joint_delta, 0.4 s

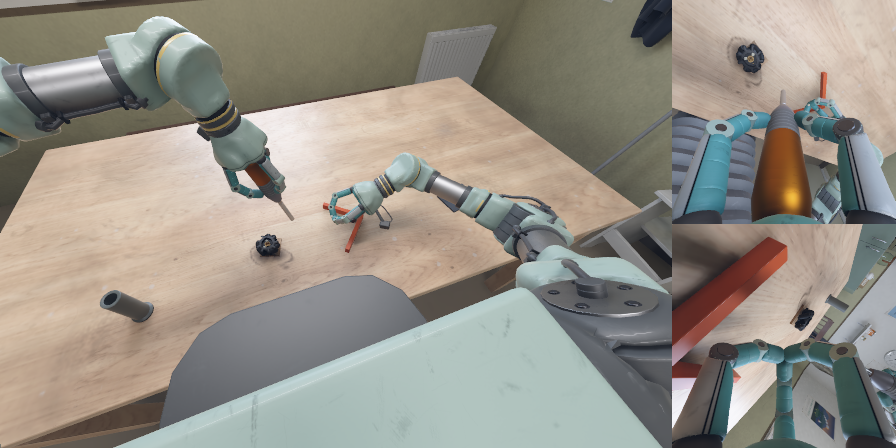R joints 37 48 -48 92 -86 73 88, 470 -147 818, 1 87 -50, 5 49 87, 0, tips 0 -8 132, 7 4 132, -6 4 132. L joints 101 21 -92 100 -104 91 31, 472 -8 995, 0 -24 -97, 93 -36 8, 29, tips 0 21 146, 19 -15 145, -20 -10 145. Torso joints 332. Base. Camera 95 -25 1356, 54 -19 -82, -33 -94 0

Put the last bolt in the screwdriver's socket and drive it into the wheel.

R484412508496508448500500t500503498i495498497m505497497 L501500500500500501500485t500476487i472522479m527514483 B500500500
